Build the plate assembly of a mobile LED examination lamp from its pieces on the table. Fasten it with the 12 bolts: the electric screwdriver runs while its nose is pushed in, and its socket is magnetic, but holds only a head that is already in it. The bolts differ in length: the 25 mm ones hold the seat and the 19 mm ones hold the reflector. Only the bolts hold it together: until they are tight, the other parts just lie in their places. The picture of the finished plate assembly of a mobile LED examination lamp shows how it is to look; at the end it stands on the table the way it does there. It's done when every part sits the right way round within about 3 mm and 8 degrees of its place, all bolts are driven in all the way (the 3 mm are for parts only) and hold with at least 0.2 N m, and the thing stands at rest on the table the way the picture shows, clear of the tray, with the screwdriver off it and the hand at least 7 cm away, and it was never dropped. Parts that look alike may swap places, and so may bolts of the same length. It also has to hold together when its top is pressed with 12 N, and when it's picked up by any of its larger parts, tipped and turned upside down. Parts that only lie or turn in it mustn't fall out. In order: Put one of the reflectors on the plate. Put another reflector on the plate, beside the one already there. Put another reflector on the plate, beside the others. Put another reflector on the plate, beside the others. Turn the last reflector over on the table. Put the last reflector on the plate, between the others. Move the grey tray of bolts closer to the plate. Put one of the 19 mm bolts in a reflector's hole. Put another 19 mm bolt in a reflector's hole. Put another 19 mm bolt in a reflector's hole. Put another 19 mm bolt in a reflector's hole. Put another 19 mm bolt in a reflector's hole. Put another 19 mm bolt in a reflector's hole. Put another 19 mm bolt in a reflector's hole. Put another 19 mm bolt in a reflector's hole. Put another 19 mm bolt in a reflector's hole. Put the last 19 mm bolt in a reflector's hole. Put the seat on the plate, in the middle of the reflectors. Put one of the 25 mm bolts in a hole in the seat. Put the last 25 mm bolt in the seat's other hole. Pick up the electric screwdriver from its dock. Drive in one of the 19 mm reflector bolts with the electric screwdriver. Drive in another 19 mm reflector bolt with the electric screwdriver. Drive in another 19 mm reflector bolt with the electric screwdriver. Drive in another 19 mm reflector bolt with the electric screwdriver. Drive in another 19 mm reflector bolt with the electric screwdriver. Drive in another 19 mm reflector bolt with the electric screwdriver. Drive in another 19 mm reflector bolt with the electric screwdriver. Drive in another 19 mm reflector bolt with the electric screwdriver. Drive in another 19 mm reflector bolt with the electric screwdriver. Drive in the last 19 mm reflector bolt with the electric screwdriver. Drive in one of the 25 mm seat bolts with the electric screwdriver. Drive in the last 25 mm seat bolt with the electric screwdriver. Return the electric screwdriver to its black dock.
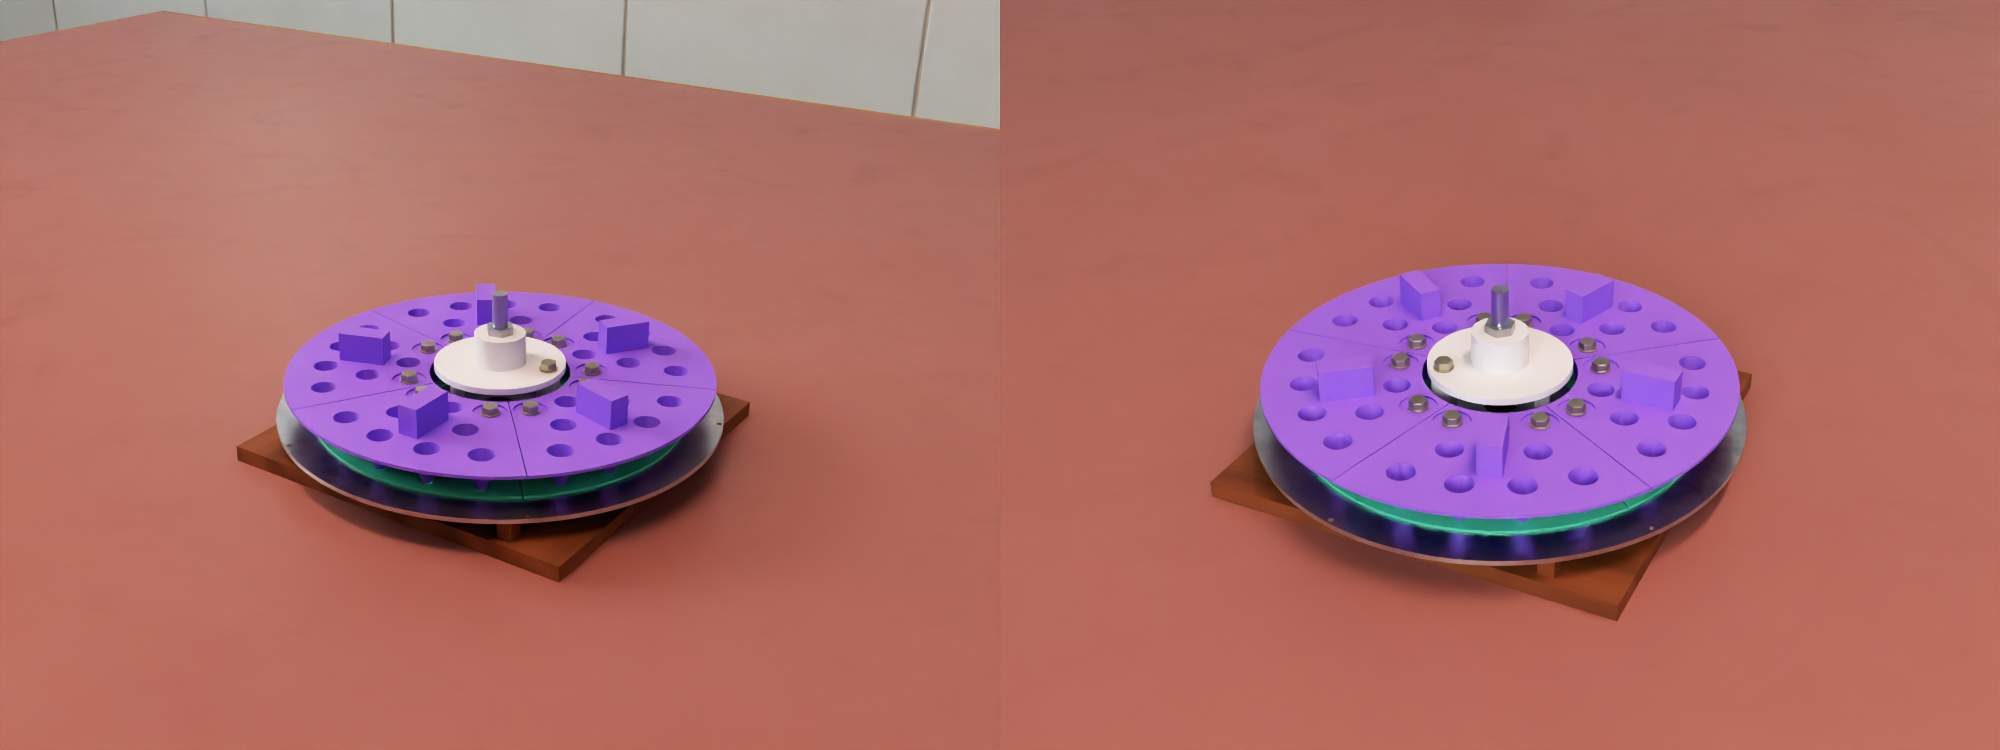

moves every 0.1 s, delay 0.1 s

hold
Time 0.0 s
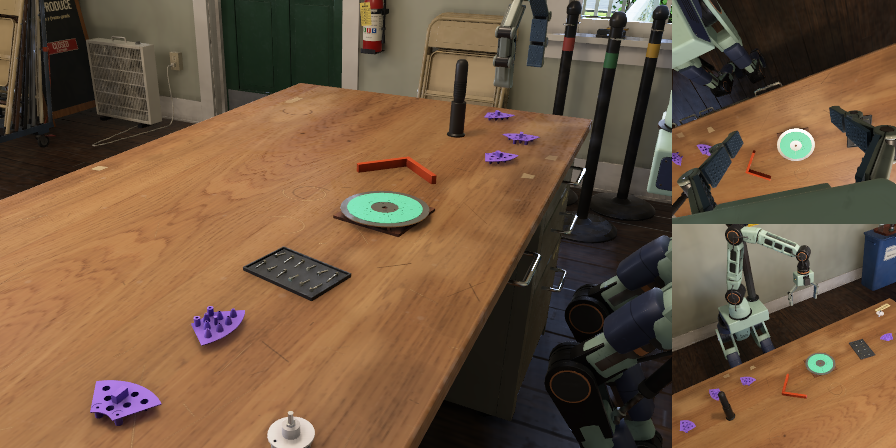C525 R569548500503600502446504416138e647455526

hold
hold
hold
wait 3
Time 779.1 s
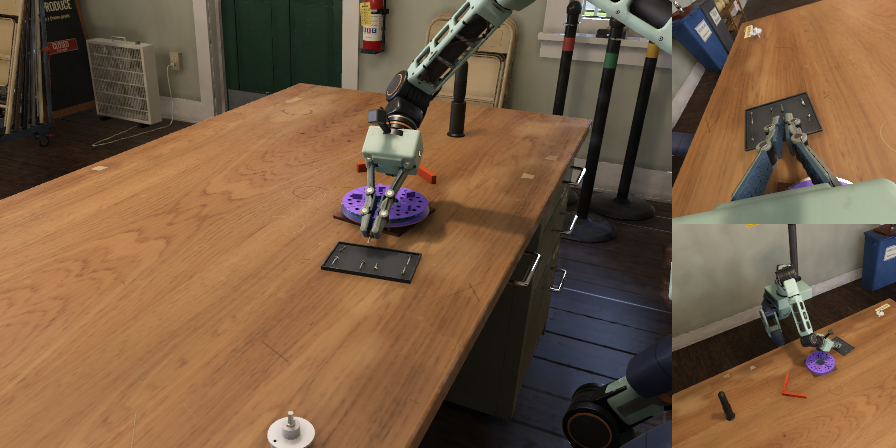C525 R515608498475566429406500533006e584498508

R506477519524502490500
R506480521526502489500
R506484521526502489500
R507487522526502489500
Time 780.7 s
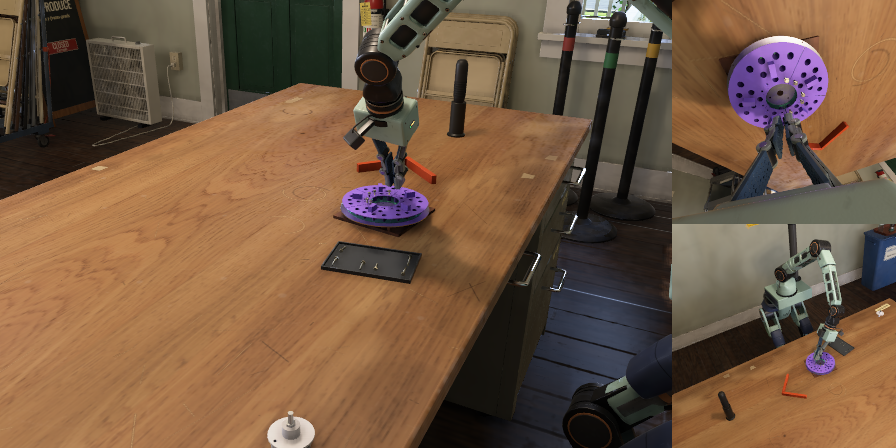C525 R527605537517588545414491549006e563488459

R500502499
R500501499
hold
hold
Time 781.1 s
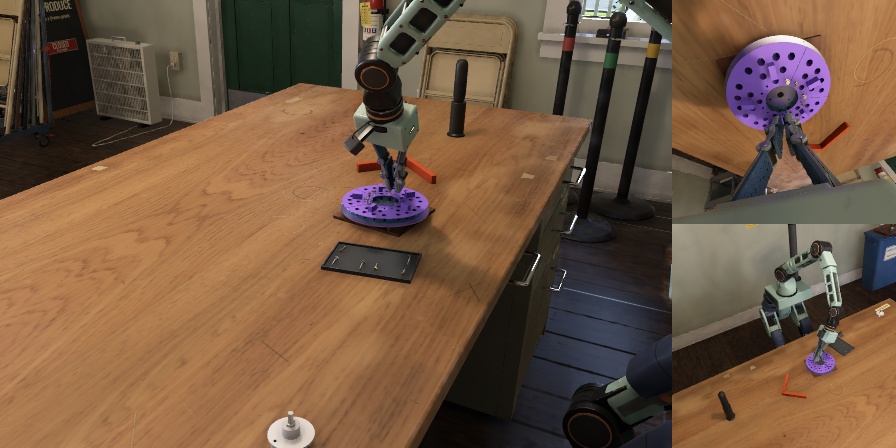C525 R527606537517587545413491549006e563488459

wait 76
R500500500500500499500
R499501500499500497500
R499503499498500497500
R499504500
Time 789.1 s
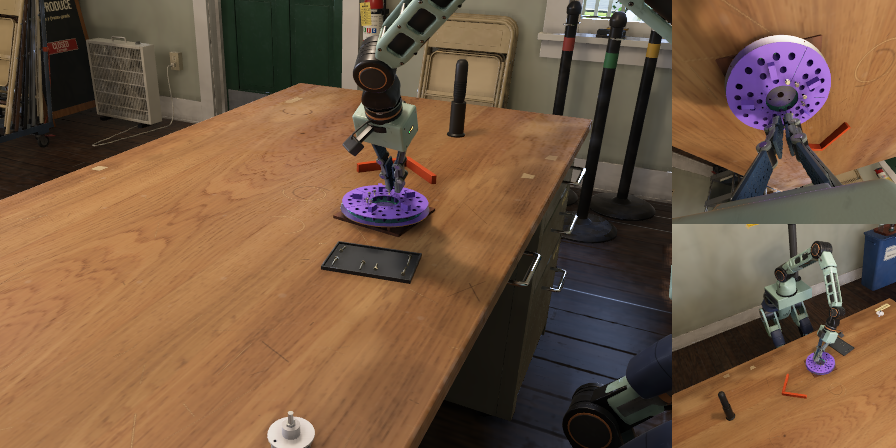C525 R526607537519587545413494549006e562490460

R500503500
hold
R500501500
R500501500
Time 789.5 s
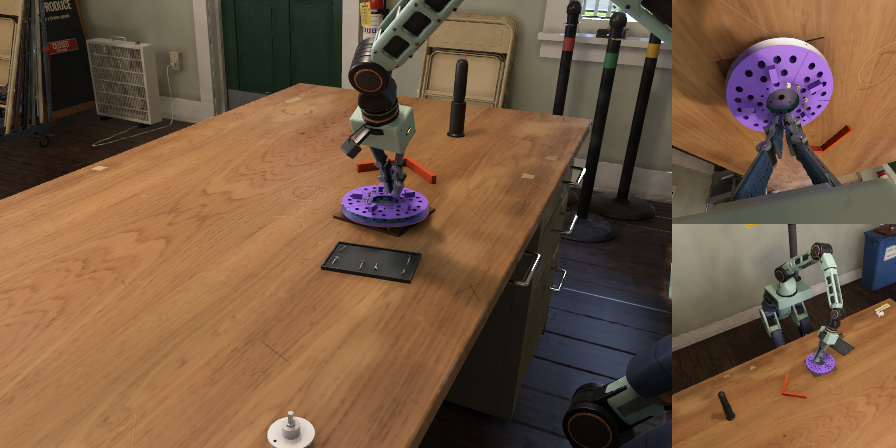C525 R526608537520588544413495549006e562490460

hold
R500501499
hold
R500501500
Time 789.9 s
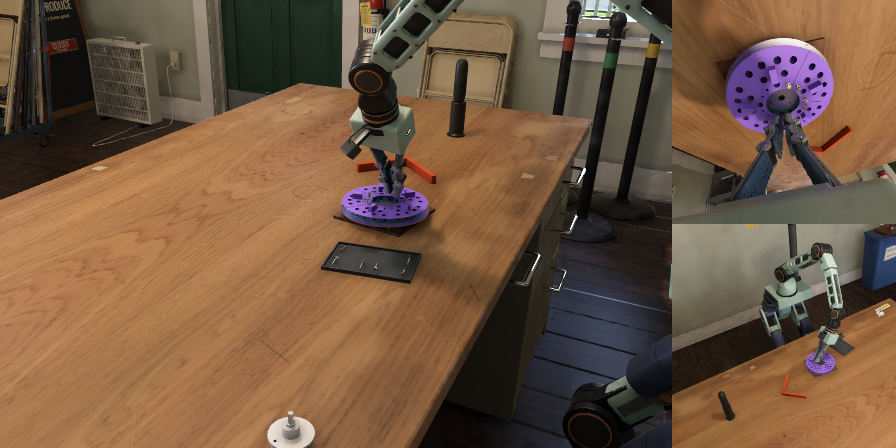C525 R526608537520588544413495549006e562491460

hold
hold
R501502501
R501503501
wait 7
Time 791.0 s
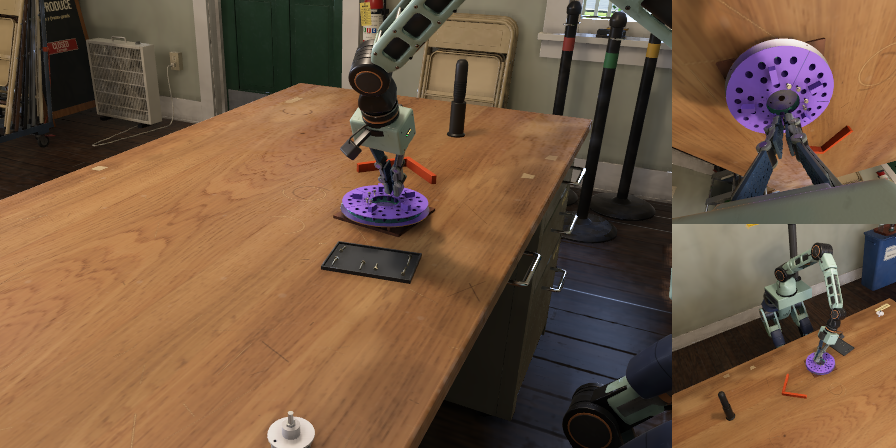C525 R526608537519588544413494549006e562491460

hold
hold
hold
hold
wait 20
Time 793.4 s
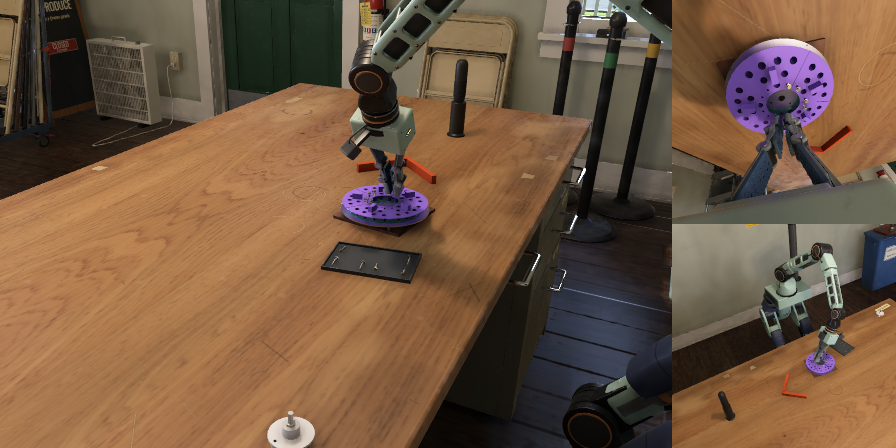C525 R526608537519588544413494549006e562491460

hold
hold
hold
hold
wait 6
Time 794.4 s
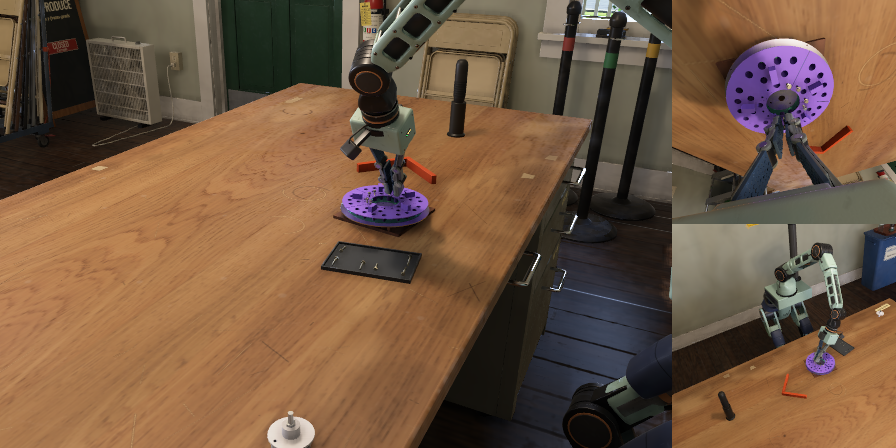C525 R526608537519588544413494549006e562491460

hold
hold
hold
hold
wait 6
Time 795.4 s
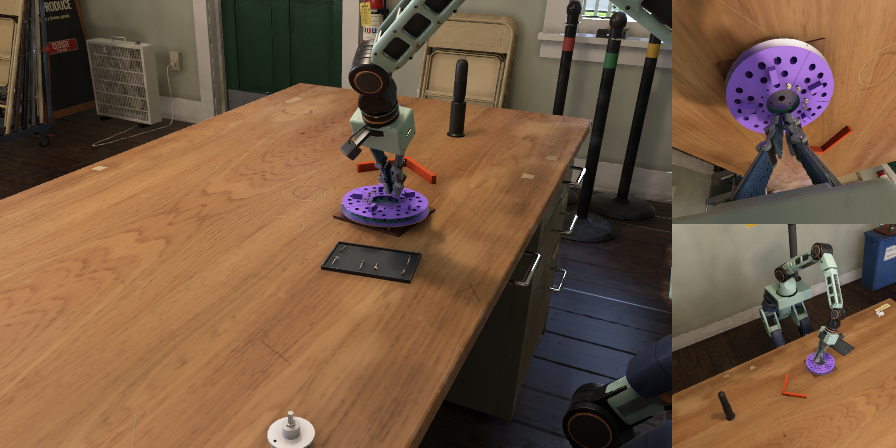C525 R526608537519588544413494549006e562491460

hold
hold
hold
hold
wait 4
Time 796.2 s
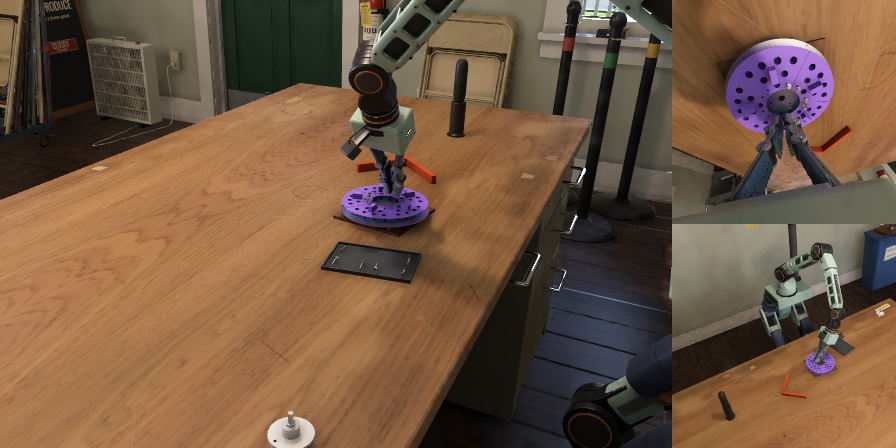C525 R526608537519588544413494549006e562491460

hold
hold
hold
hold
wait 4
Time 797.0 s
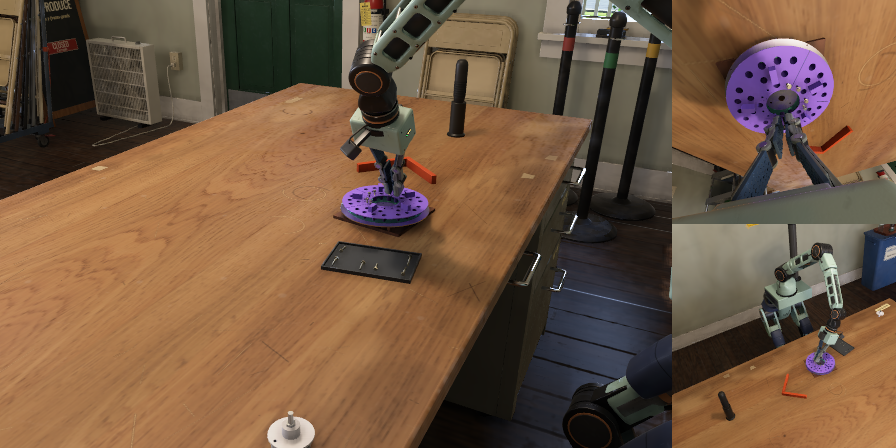C525 R526608537519588544413494549006e562491460

hold
hold
hold
hold
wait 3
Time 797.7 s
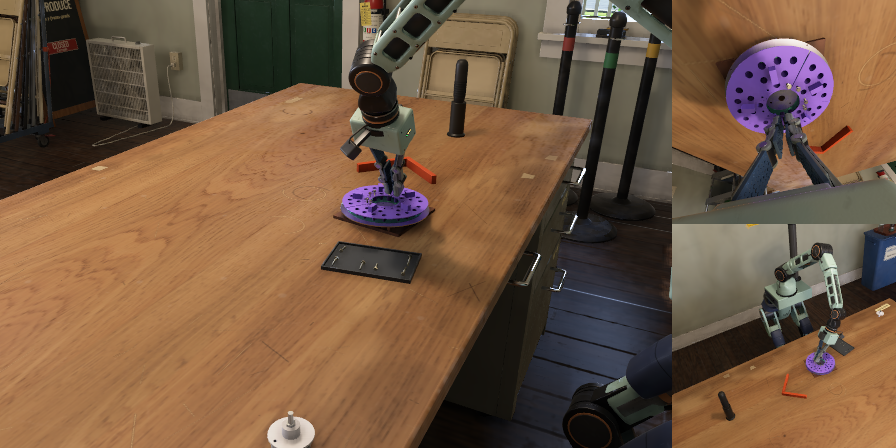C525 R526608537519588544413494549006e562491460

hold
hold
hold
R500501500
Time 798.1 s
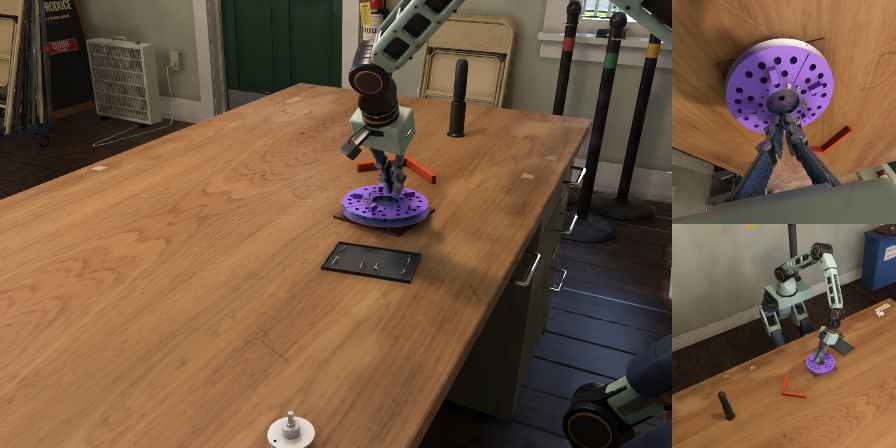C525 R526608537519588544413494549006e562491460

R500499500
R501497500
R501497501
R501498501
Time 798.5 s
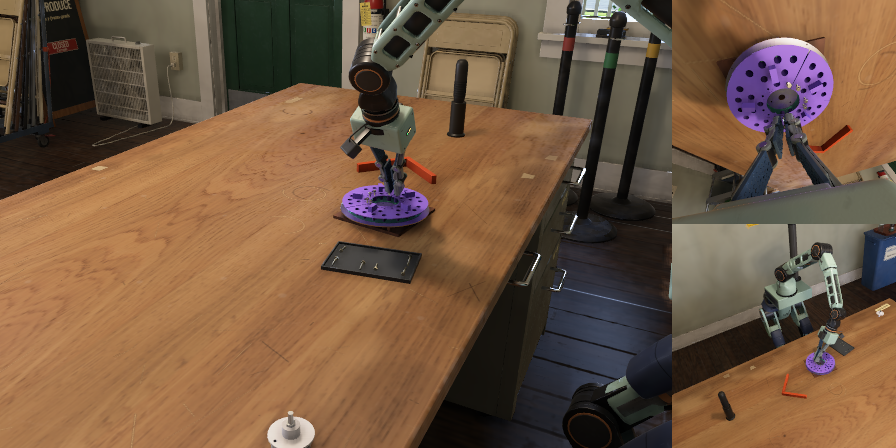C525 R527607537520588544413495549006e562490460

hold
hold
hold
hold
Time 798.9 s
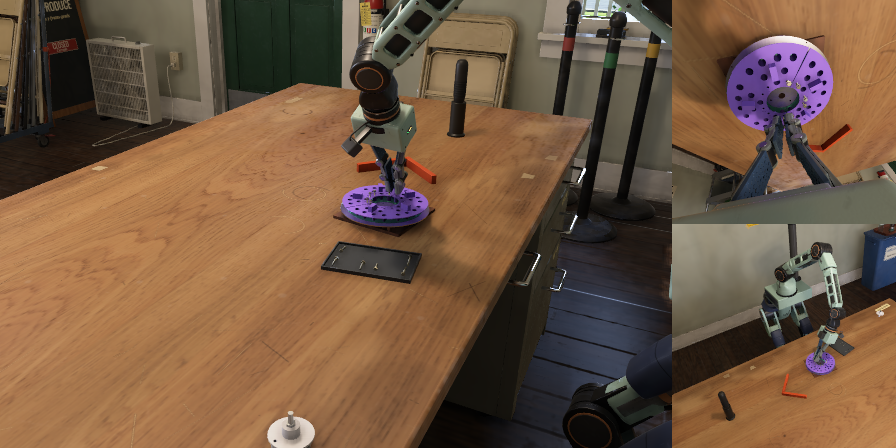C525 R527607537520588544413495549006e562490460

hold
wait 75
R500501500
R499502501
hold
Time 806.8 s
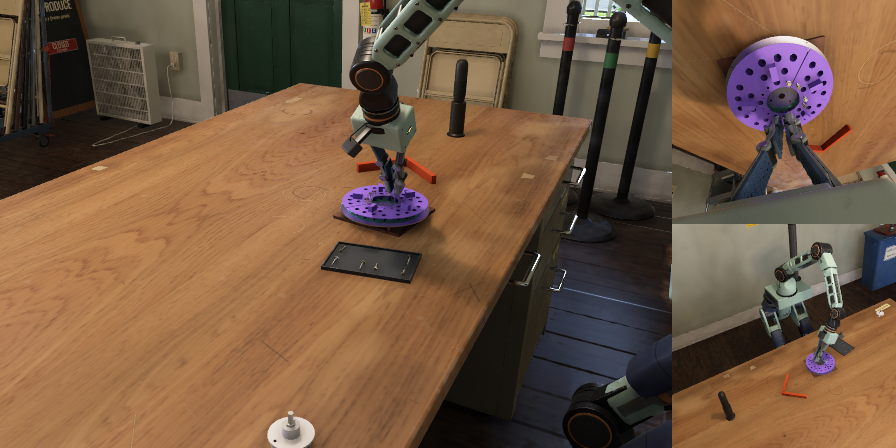C525 R526608537519588544413495549006e562490460

R500501501
R501501500
hold
R500501500
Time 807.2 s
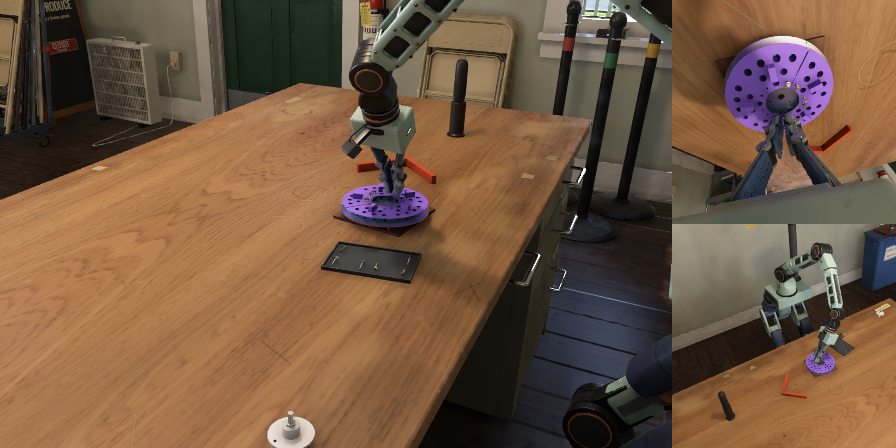C525 R527608537520588544413495549006e562490460

hold
hold
R500501500
R499501499
hold
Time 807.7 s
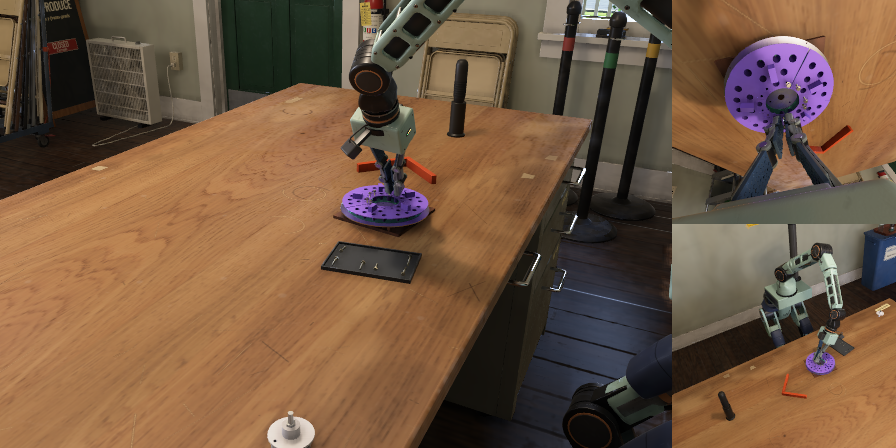C525 R526608537520588544413495549006e562491460

R500502499
hold
R500501500
R500501500
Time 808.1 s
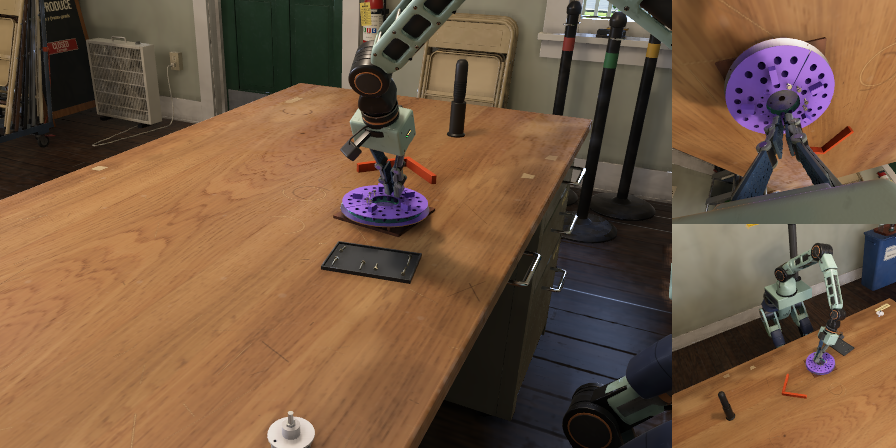C525 R526609537520588544413495549006e561491460

hold
hold
R500500501
hold
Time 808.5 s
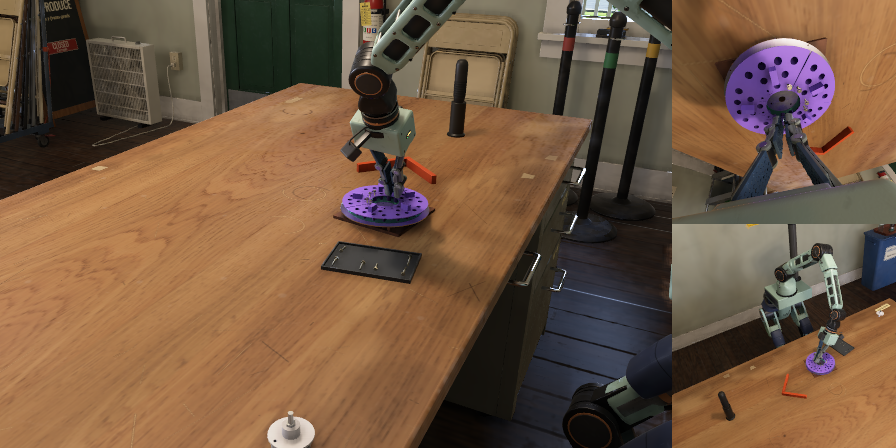C525 R526609537520588544413495549006e561491460

hold
hold
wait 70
R500500500500500500505
hold
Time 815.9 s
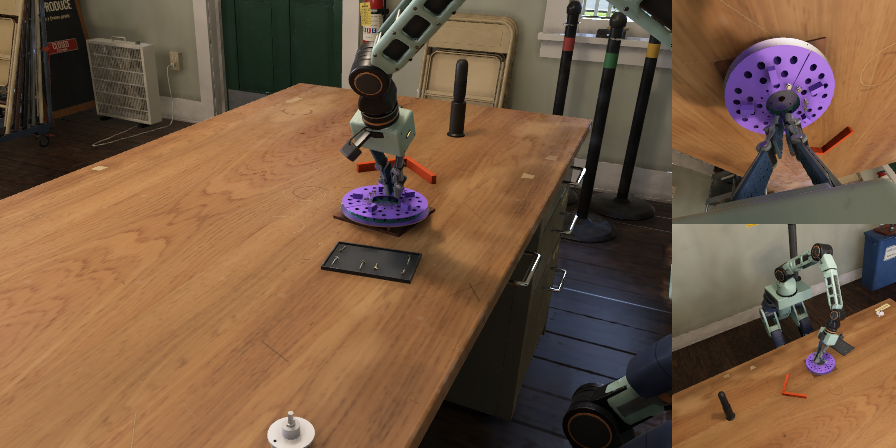C525 R526609537520588544413495549011e561491460

hold
hold
hold
hold
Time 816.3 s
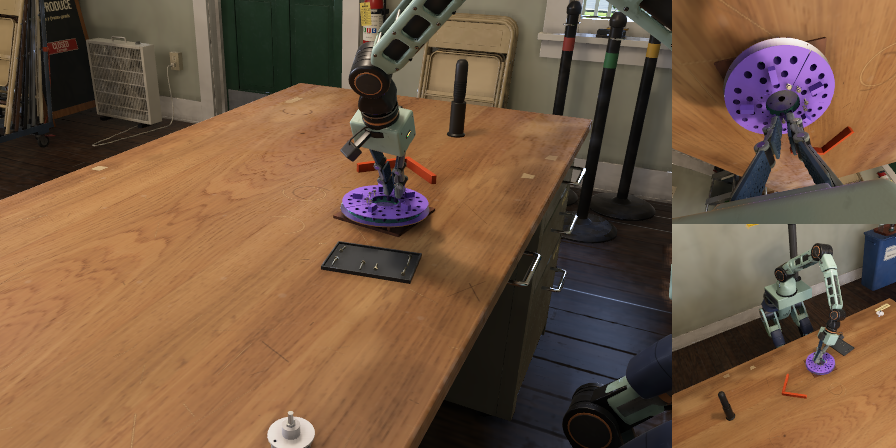C525 R526609537520588544413495549011e561491460

hold
hold
hold
hold
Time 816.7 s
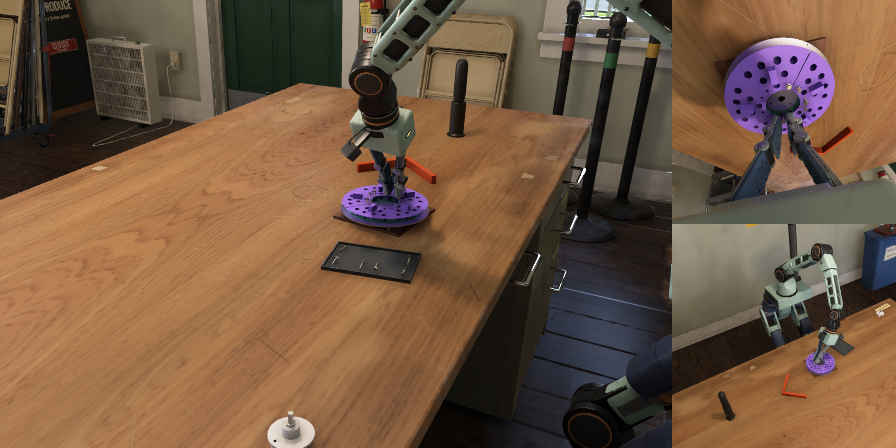C525 R526609537520588544413495549011e561491460

hold
hold
hold
hold
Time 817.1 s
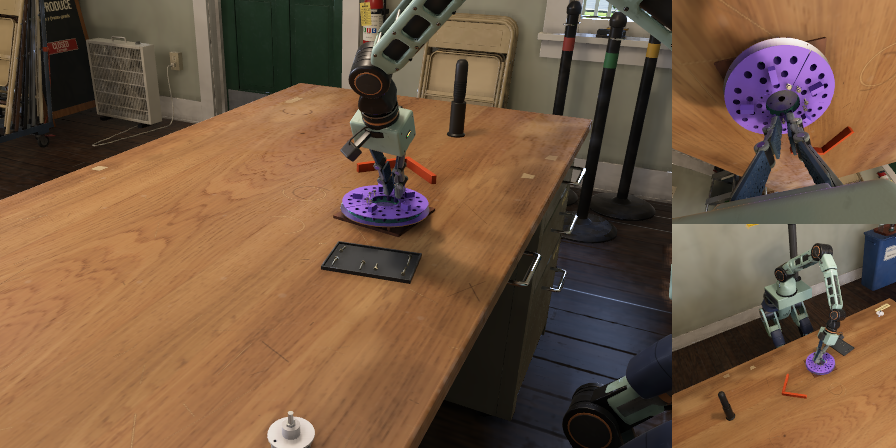C525 R526609537520588544413495549011e561491460

hold
hold
hold
hold
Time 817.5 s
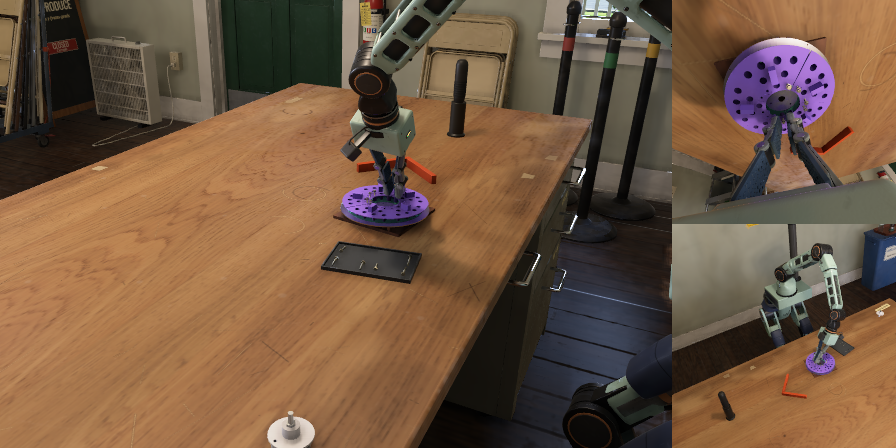C525 R526609537520588544413495549011e561491460

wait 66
R500499499
R500497499
R500493500
R500489500
R499484496498500501500
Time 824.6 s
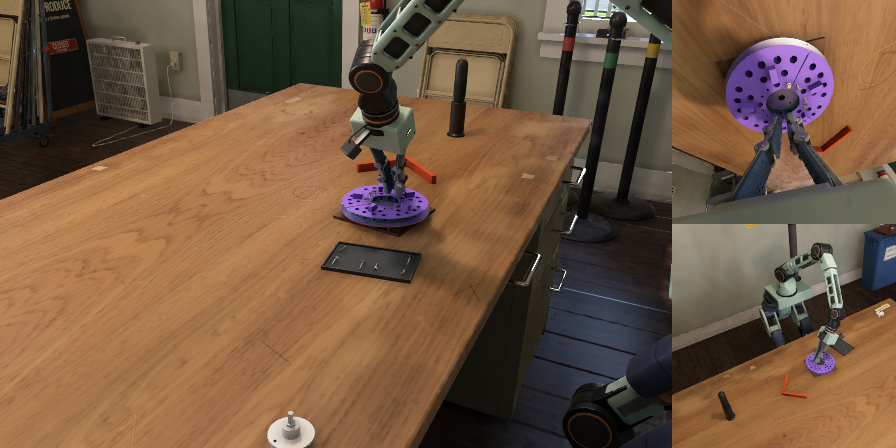C525 R526607537519588544413494549011e562489460

R497481492494499502500
R495479487490499504500
R494479481485498506505
R492482474480497508500
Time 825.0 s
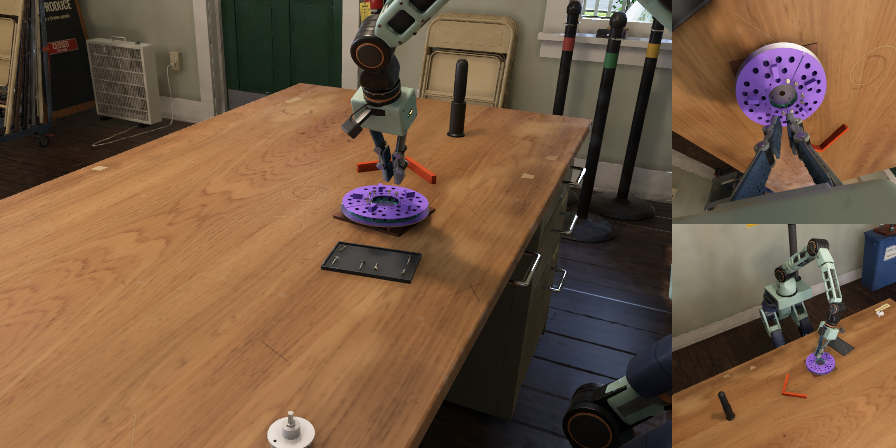C525 R525599533515593534413496549011e571481464

R490487470477497509500
R488491468476497510500
R489495467475496510506
R490499467475496510500
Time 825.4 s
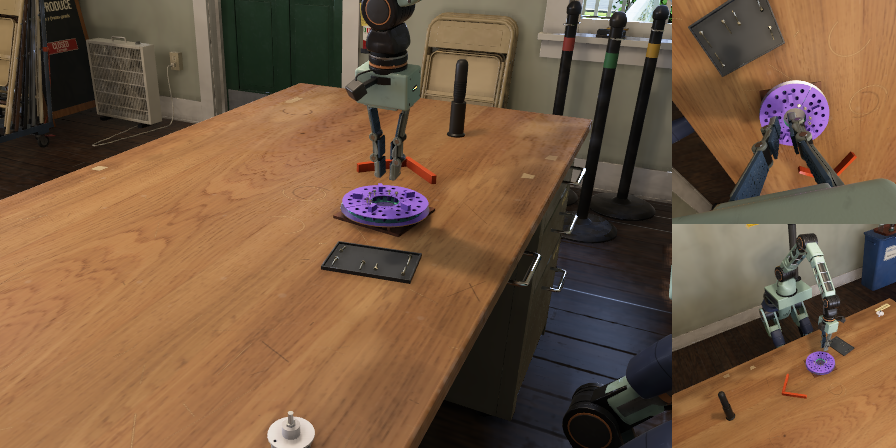C525 R520593518499600498410500544023e581476475

R491503468474497511500
R491507468474497511500
R491511468474496510500
R490515467475496510500
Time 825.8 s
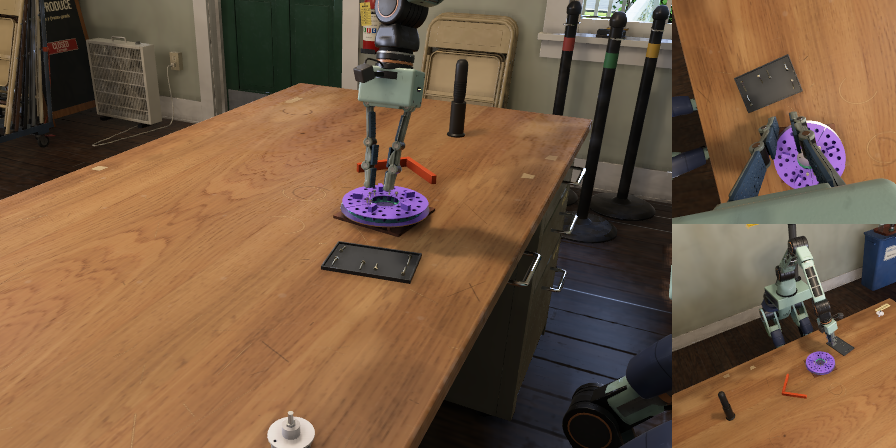C525 R516595504485591461408502539022e584480489

R490519468475497511500
R491523469475497510500
R492526471477497509500
R494525476482498508500
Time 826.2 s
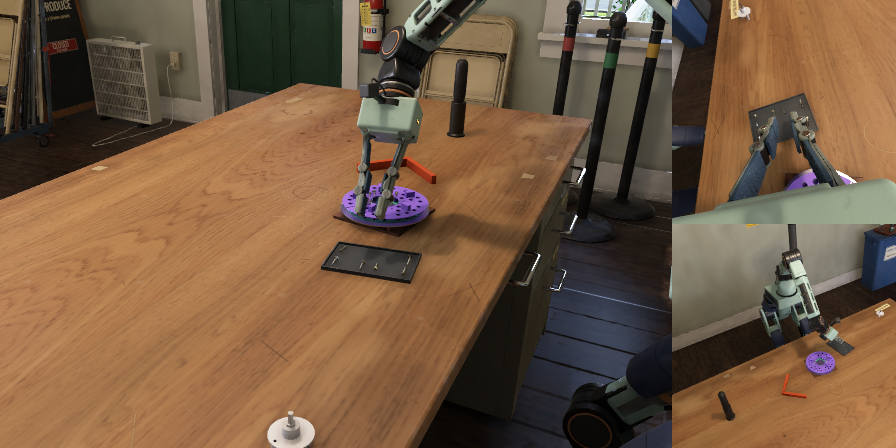C525 R512605490477569432406502533022e583495505

R497521483487499506500
R498515489492499504500
R499509494496500502500
R500504498
